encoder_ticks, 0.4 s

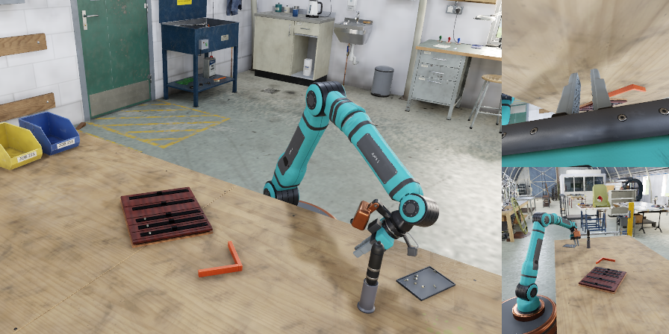R joints -55 22 89 -26 95 138, 546 518 73, 12 -60 -79, 98 20 0, 16. Base. Camera 1670 808 858, -77 -47 -43, -54 84 5
1419,2300,3066,1747,3125,3617,16,0,0,2048

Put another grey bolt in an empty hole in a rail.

1325,2373,2980,1659,3146,3536,16,0,0,2048
